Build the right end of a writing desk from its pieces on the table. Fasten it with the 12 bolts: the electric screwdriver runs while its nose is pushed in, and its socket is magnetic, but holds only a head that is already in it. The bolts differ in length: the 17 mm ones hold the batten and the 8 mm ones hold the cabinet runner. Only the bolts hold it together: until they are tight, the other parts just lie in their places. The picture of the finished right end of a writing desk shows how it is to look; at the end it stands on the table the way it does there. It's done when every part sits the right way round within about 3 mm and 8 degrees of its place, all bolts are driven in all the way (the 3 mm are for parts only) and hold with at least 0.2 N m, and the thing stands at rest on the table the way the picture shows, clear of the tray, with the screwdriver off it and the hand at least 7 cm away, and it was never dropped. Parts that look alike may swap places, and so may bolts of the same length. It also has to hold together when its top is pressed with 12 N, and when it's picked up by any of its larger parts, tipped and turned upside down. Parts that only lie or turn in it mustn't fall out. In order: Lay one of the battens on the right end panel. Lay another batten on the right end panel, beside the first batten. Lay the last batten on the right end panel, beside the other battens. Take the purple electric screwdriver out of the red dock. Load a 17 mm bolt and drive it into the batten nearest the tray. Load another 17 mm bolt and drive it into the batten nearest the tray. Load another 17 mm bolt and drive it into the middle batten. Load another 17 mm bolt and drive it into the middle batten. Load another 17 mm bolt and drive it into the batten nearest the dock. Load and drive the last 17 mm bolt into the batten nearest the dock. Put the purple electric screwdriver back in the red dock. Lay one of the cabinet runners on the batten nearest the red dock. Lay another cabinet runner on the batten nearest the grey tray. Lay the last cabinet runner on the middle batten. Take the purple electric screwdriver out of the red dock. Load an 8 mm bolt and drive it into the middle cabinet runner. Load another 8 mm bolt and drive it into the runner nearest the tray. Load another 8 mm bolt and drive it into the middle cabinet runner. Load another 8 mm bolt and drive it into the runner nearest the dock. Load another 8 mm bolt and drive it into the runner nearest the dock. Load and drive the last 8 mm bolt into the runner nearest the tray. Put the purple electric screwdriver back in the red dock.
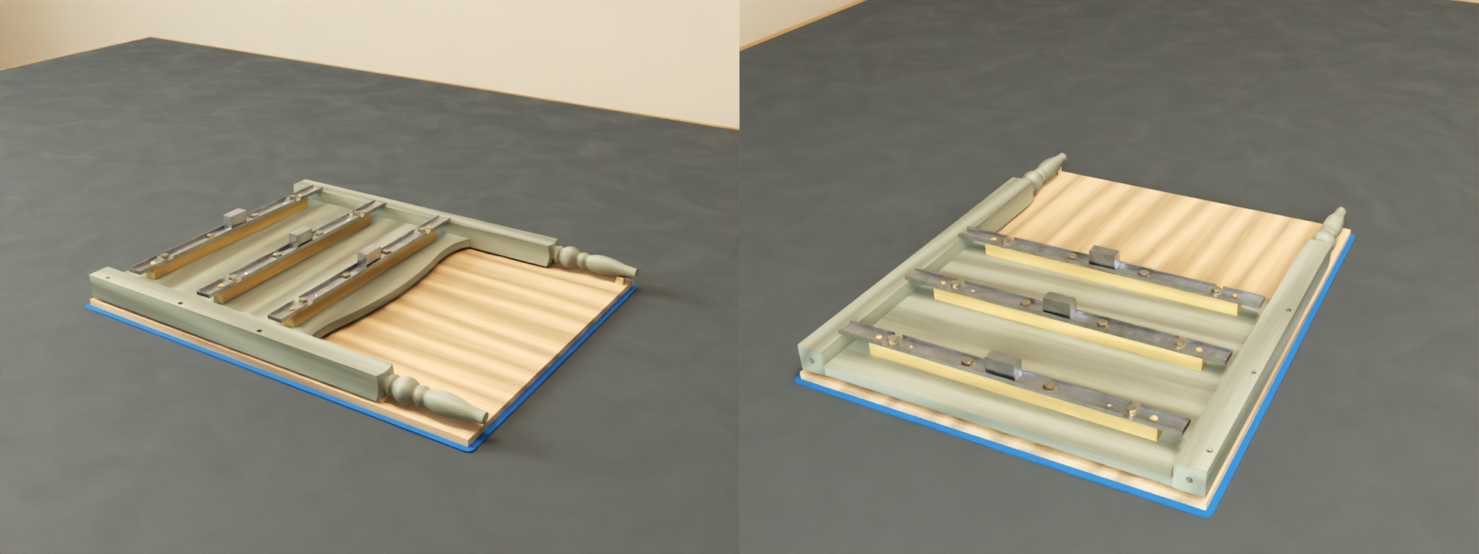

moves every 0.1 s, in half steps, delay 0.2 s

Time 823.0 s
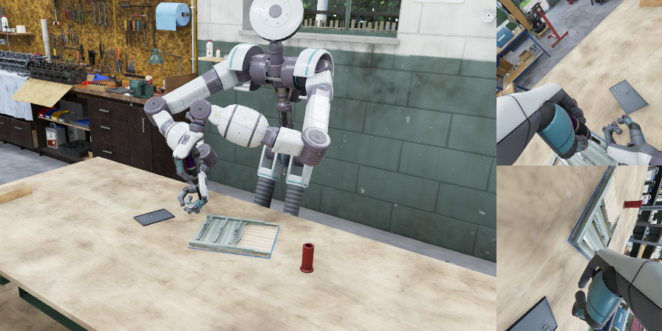C519 R435694675424555465561543434000t524544633i527573635m509554592e391618793 L450650660522596517569472567023t520470653i532428655m508426654e567620657

R479490502553484509500 L593530513486500516500
R478490501553482509500 L578534511488500512500e606526528
R478490501552482506500 L561532510492500507500
R476494500550480501500 L538528508497500503500
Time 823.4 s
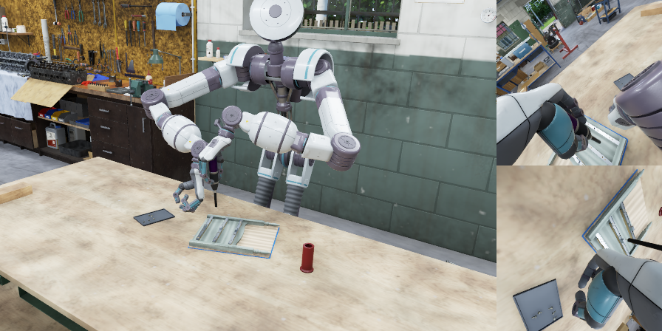C519 R430692676421557477561569461000t524544633i527573635m509554592e391606779 L471656663509600505571491569023t520470653i534428654m509426654e596624660

R475498502548478495500 L517520501499500502500
R475504502545476488500 L504512502
R473508501543474482500
R472510503542474480500
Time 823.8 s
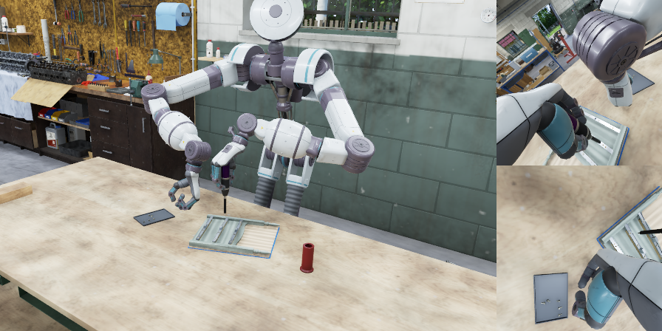C519 R425691677424563485563577503000t524544633i527573635m509554592e394597767 L480663664504600501572497570023t520470653i534428654m509426654e609628665

R472512503540474479500 Lt505463488
R473510501538472475500
R472512503535472472500
R470512504527472469500e512506483
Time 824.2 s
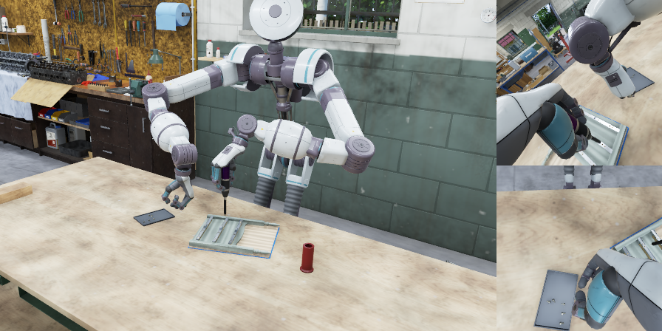C519 R420694678436577492569561538000t524544633i527573635m509554592e396597762 L480663664504600501572496570023t520470653i534428654m509426654e609628665

R472512505521472463500
R469510506514472458500
R469512506511474457500
R467514505508474458500
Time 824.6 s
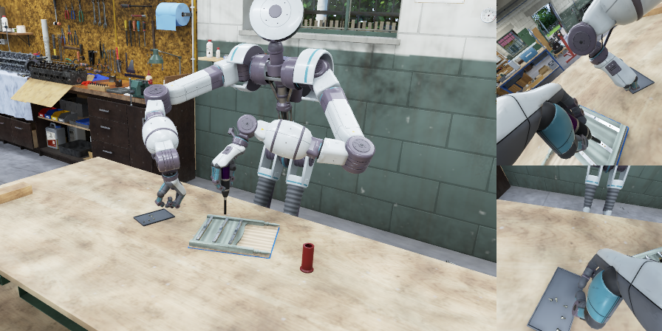C519 R415697679459591497570534562000t524544633i527573635m509554592e398600760 L480663664504600501572496570023t520470653i534428654m509426654e609628665

R470518504507476459500
R474526504507480466500
R479526502504484476500
R486524502504490486500
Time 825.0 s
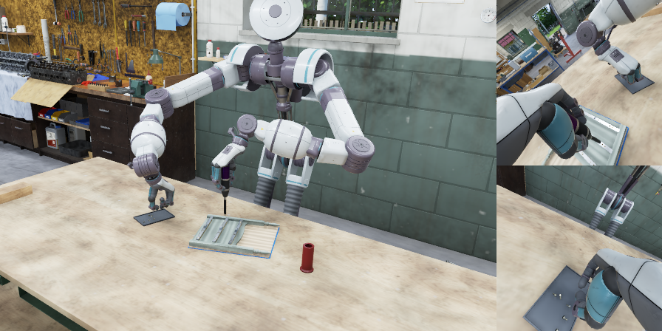C519 R410701680490600498564507576000t524544633i527573635m509554592e402605759 L480663664504600501572496570023t520470653i534428654m509426654e609628665

R491518500502496495500
R496510500
R499504502499500502500
hold
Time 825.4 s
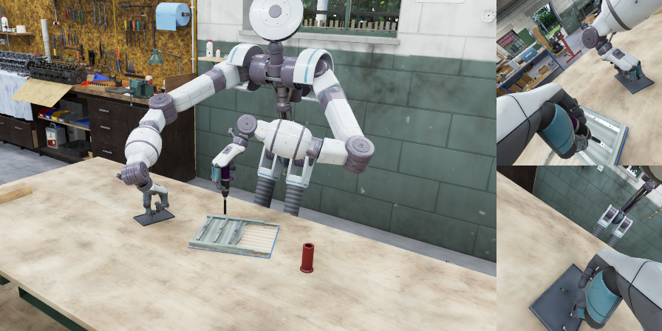C519 R407705680501600501560499580000t524544633i527573635m509554592e405608756 L480663664504600501572496570023t520470653i534428654m509426654e609628665

L502498501
hold
hold
Lt505463487
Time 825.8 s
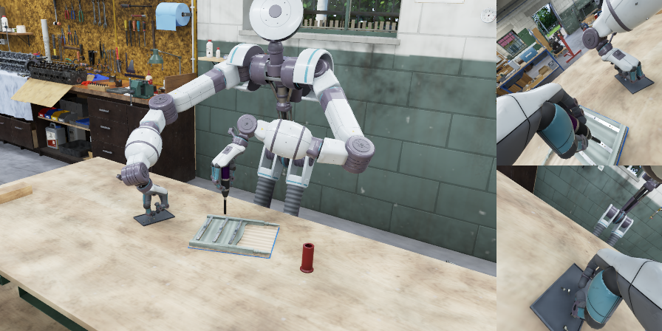C519 R407706680500600500560500580000t524544633i527573635m509554592e405608756 L480663664504600501572496570023t520470653i534428654m509426654e609628665

hold
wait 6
Lt505463487
hold
hold
